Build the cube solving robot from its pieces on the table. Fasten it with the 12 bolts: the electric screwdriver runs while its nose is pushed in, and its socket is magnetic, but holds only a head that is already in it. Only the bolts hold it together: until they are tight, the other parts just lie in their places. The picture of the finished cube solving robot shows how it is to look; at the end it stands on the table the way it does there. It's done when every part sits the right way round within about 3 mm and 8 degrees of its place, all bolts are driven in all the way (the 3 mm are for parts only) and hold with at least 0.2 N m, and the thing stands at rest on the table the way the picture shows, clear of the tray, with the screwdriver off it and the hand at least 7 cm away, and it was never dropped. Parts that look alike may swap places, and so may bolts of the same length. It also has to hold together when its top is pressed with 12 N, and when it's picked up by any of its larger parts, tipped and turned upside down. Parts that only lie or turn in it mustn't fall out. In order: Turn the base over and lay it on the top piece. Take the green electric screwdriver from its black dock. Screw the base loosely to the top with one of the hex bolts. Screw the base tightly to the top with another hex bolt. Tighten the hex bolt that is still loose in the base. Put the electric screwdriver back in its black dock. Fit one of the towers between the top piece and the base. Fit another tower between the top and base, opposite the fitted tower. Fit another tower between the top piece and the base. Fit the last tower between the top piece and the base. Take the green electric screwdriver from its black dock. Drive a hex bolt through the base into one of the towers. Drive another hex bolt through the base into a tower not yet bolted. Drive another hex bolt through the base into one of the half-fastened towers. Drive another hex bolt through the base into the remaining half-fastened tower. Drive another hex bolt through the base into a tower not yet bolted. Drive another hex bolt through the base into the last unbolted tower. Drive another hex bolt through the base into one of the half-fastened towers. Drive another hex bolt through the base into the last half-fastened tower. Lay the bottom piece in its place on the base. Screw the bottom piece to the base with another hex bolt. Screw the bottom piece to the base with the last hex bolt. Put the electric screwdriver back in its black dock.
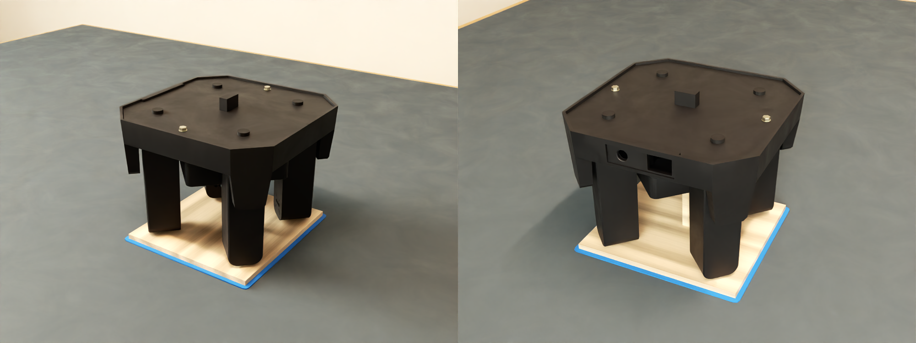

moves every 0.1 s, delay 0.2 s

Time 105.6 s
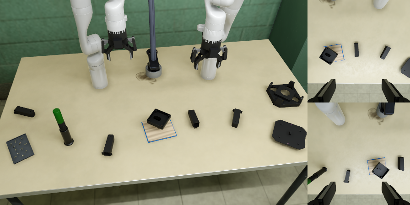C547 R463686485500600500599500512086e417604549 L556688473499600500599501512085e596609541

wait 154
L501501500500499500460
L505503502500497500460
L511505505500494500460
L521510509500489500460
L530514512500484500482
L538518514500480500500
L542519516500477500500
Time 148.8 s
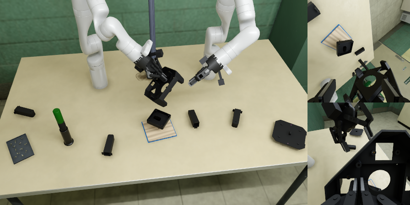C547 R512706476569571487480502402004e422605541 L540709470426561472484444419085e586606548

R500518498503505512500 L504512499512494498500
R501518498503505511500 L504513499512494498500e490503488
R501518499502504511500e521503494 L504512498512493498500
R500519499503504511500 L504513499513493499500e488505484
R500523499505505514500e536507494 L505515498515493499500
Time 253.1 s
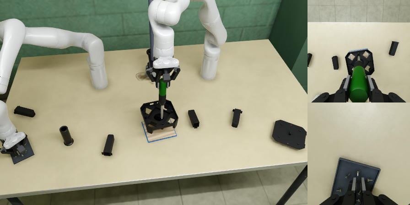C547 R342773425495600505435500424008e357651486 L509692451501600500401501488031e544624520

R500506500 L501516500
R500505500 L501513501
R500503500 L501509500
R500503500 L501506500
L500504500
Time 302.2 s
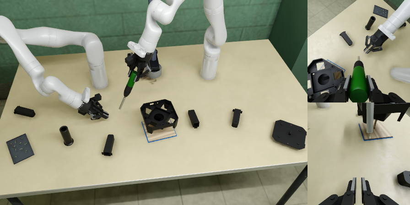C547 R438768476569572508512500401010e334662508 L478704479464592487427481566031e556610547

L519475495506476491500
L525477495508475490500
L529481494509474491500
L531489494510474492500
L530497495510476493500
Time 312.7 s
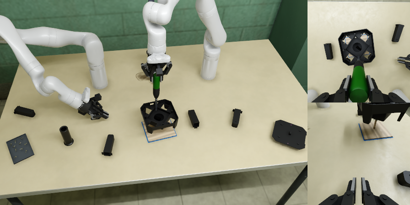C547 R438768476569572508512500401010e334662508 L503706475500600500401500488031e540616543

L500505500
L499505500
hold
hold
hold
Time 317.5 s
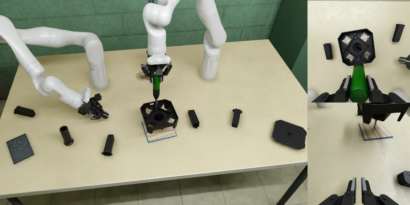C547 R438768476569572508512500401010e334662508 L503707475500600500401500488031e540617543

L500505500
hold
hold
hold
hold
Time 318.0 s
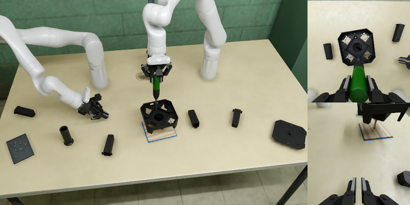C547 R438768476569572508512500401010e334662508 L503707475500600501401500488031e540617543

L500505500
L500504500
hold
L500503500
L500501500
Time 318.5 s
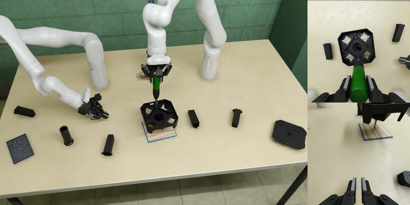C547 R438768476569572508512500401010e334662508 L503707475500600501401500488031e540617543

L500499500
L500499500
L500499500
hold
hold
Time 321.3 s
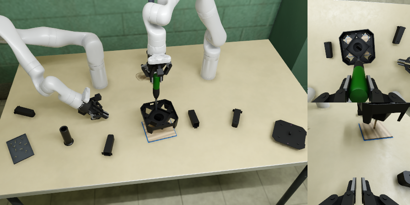C547 R438768476569572508512500401010e334662508 L503706475500600501402500483031e540617543

L500496500
L500495500
L500494500
hold
L501498500
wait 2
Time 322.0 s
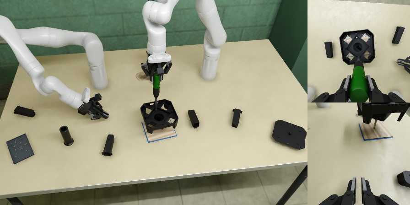C547 R438768476569572508512500401010e334662508 L503705475500600501402500483031e540616543

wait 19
L499498500
L499496500
L499491500
L500486500500501500500
L501478499500502500500
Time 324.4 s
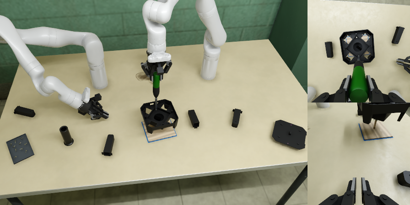C547 R438768476569572508512500401010e334662508 L503704475500600501402500483031e540616543

L501474497500503500500
L502474491500503500500
L504478482
L508484469500501500500
L510490460500501500500
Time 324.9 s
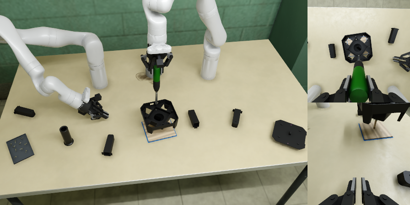C547 R438768476569572508512500401010e334662508 L504692472500600500401500487031e541616542

L510498459
L509502465
L507504474e495512480
L504504483
L501505492
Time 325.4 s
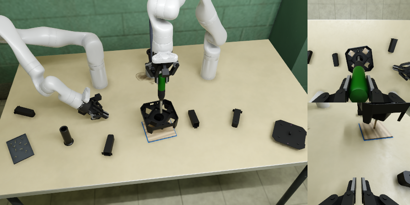C547 R438768476569572508512500401010e334662508 L509689454500600501401500488031e539624525

L501503498
hold
L500499501
L500499500
hold
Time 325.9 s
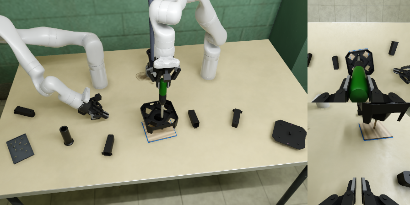C547 R438768476569572508512500401010e334662508 L510691451500600500401500488031e537626522

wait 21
L500500500
L500503500
L500507500
L500513500
L501518501
L500520501
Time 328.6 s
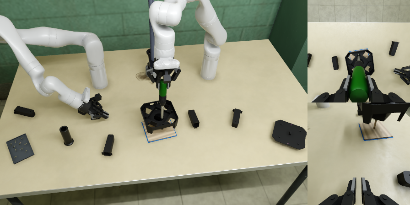C547 R438768476569572508512500401010e334662508 L510693450500600500401500488031e537626522

L500517500
L500512500
L500508500
L499504500
L500503500
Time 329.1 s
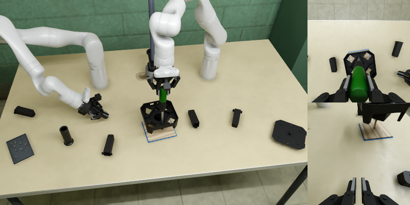C547 R438768476569572508512500401010e334662508 L510703450500600500401500488031e536626524

hold
L500501500
L500500500
L500501501
L500501501
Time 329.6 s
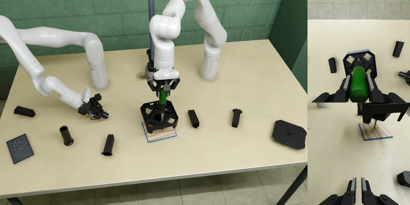C547 R438768476569572508512500401010e334662508 L510705450500600500401500488031e536626524

L500501501
L500501500
L500502500
L500503500
L500503500
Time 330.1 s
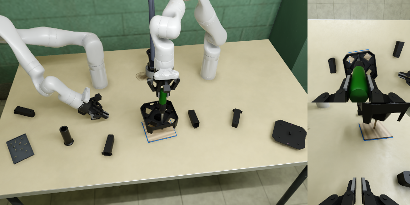C547 R438768476569572508512500401010e334662508 L510705451500600500401500488031e536625524

L500503500
L500504499
L501504500
hold
L501503501
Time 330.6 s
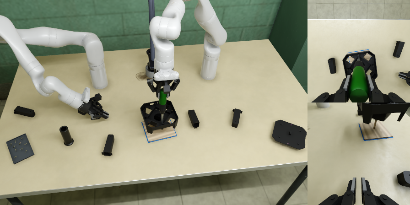C547 R438768476569572508512500401010e334662508 L510706451500600500401500488031e536626524

hold
L500503501
L499503500
hold
hold
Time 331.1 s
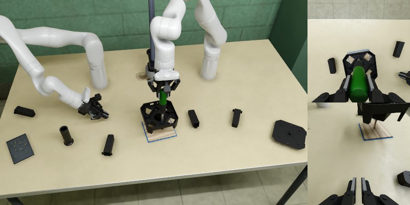C547 R438768476569572508512500401010e334662508 L510706451500600500401500488031e537625524

L500503500
hold
hold
L500505500
hold
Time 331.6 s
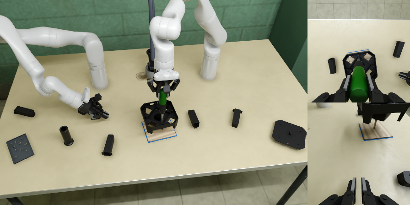C547 R438768476569572508512500401010e334662508 L510706451500600500401500488031e536626524

L500505500
hold
L500505500
L500505501
hold
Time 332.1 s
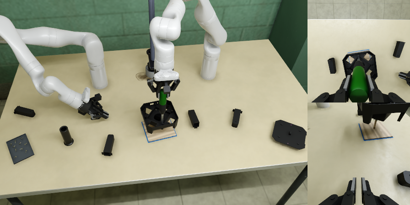C547 R438768476569572508512500401010e334662508 L510706451500600500401500488031e536626524

L500505501
hold
L500505500
hold
L500505499
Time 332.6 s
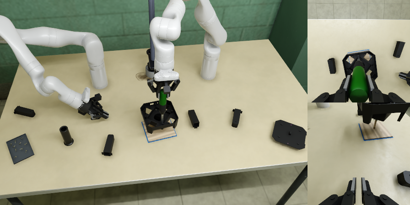C547 R438768476569572508512500401010e334662508 L510707451500600500401500488031e536625524

hold
hold
L500505501
hold
hold
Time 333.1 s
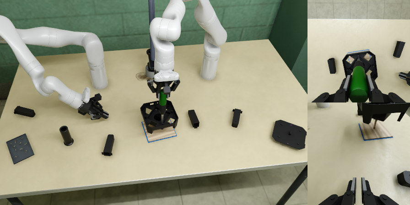C547 R438768476569572508512500401010e334662508 L510707450500600500401500488031e536626524

L500505500
hold
hold
hold
L499505500
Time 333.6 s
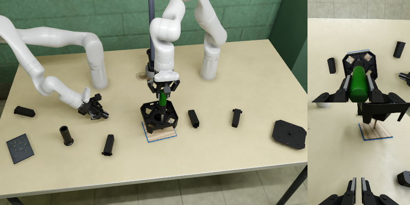C547 R438768476569572508512500401010e334662508 L510707451500600500401500487031e536626524

L499504500
L500502500
L500500500
L500499500
L500500500
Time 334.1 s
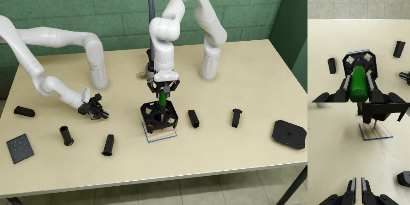C547 R438768476569572508512500401010e334662508 L510707451500600500401500488031e536626524

hold
hold
L500500500
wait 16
L500500500500499500500
L500500500500496500500
L500500500500495500500
hold
L500499500
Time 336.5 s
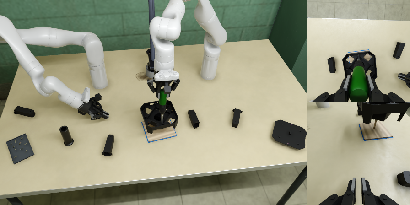C547 R438768476569572508512500401010e334662508 L510706451500600500401500484031e536626524

L500498500
hold
L500496500
L501495500
L501494500
hold
L500499500
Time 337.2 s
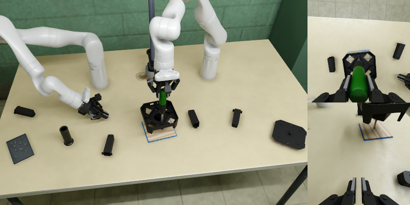C547 R438768476569572508512500401010e334662508 L510706451500600500401500483031e536626524

hold
hold
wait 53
R499497500 L500498500
R497494500500500500540 L500496500
R494487499500502501540 L500491500
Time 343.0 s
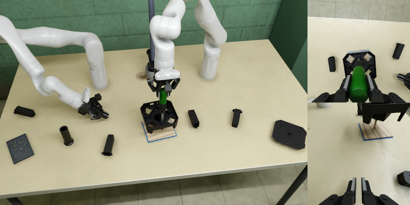C547 R438768476569572508512500401010e334662508 L510705451500600500401500483031e536626524

R492479498501505502540 L500485500
R492474497501511505540 L499477500500501500500
R494472498501518507529 L498472501
R496473498501524510500 L493472502502497501500
R498475498502528511500 L487475503503493501500
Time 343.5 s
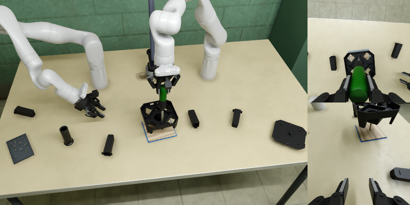C547 R435760475567574503503501400051e337652516 L510699451500600500401500483031e537626523

R500478498503528511500 L483482505504489501500e490516483
R500482498503524509500 L480488506505485502500
R501484498503521507500 L478494506506483502500
R501485497504520507500 L476498506506482502500
R500484497505520507500 L475503506505481503500
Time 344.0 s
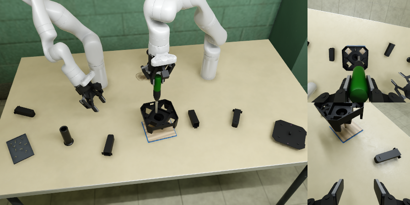C547 R434747474546586479457501409060e366620533 L503687453498600506405500468031e535631516

R501484497505520506500 L475508506505479504500
R501484498505520505500 L474510506506479504500
R501487498505517504500 L478509505505482504500
R500490498505514503500 L483508503503486504500
R500491499504511503500 L487508502502488503500
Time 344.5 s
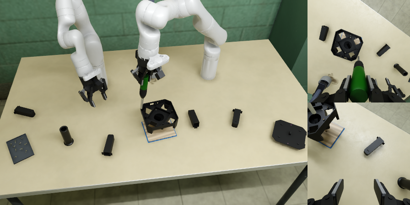C547 R435739473526593473427501432060e402606545 L489690456489598514423500436031e532637510

R501491499504510503500 L487508502502489503500
R501492499504511502500 L487507503502489503500
R501491499504511502500 L487507502502489503500
R501491500504511502500 L487508502502489503500e494497510
R500491498505511502500e499500497 L489510502502489503500
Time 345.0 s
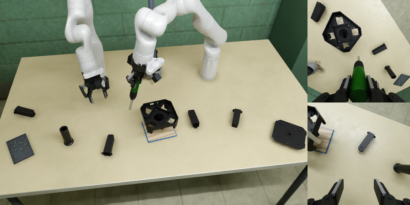C547 R435734472515596476413501451060e416604549 L481695457479597515441500420031e531635514

R500492498505511502500 L489509503502489503500
R501491499506512502500 L489508503501489503500
R501491498505513502500 L489508502501490503500
R500492498505512502500 L489509502501490503500
R501490499506513501500 L489511502502488504500
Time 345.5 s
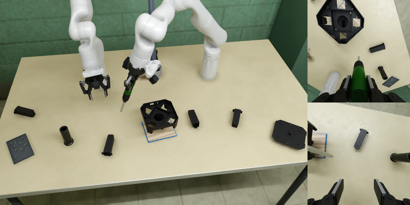C547 R436729471507598482405502470060e416604548 L475700458471595513458500409031e528633520

R502488499507516501500e494501486 L488513503501486504500
R502487498508518501500 L489515502501485504500
R503486498509520500500e496502481 L488514503501486505500
R503482498510524499500e499502479 L492512501501488504500
R505479498512529498500e501502477 L495508500501491503500
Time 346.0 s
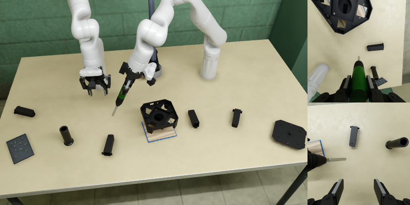C547 R436723470502600492400501498060e412605542 L468707459462592507481500402031e527630527

R505477497514531496500 L497504500
R506476496514532494500 L499502501500499500500
R506475494513534492500
R509474493512535490500
R511477491511535489500 L500499499500500501500
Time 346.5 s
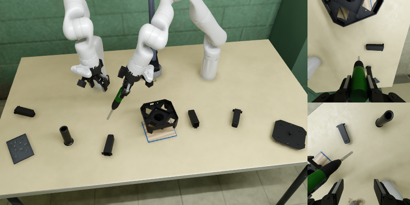C547 R439711469508599511413502549060e412606531 L465712460458591503494501400031e527629531

R513483489509534488500
R513493488507534486500
R513502487506535485500
R513511488504532486500
R512517491501528488500
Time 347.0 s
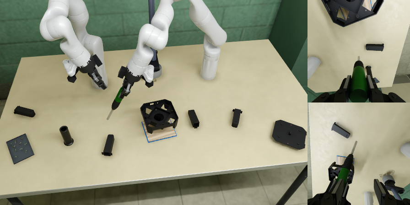C547 R445701464537592515460501592060e409607528 L465712460458590503494501400031e527629530

R511520495500521491500
R509520496499514494500
R507516498499508496500
R504510499
R502505500
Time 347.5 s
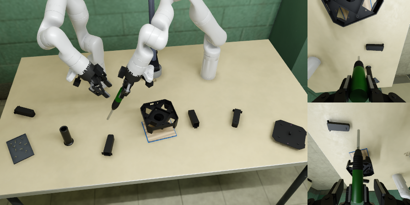C547 R451710460556583498503500600060e409606530 L465712460458590503494501400031e527629530

hold
hold
hold
hold
hold
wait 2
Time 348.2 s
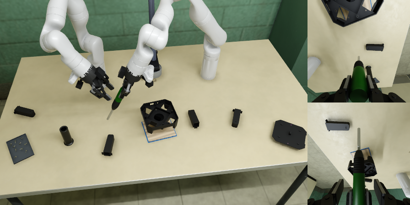C547 R452713460557582496506501600060e409606530 L465712460458591503494501400031e527629530

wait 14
R501500500
R502501500
R503503500
R504507500
R506509499
R508513499
R510515500
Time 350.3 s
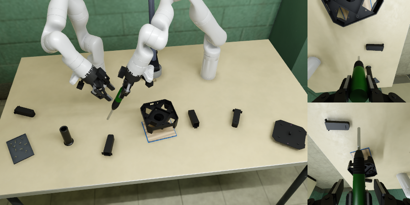C547 R454714460557582496506500600060e408607529 L465712460458591503494501400031e527629530

R512516500
R511515499
R510514500
R508511500
R505507500
